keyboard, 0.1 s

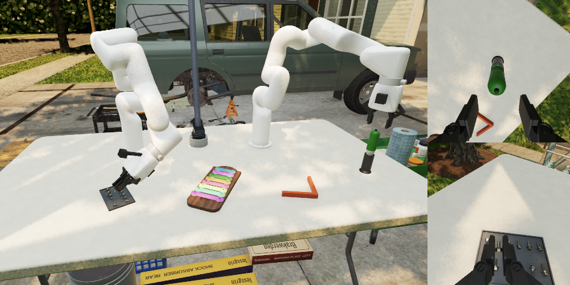R -337 526 809, -70 53 -48, -62 -11 78, 11. L 674 361 1015, 0 100 0, 64 0 -77, 60. Camera 1360, 0 41 91, 100 0 0

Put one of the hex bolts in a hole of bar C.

R> d7 r4 w3 i4 q1 x11
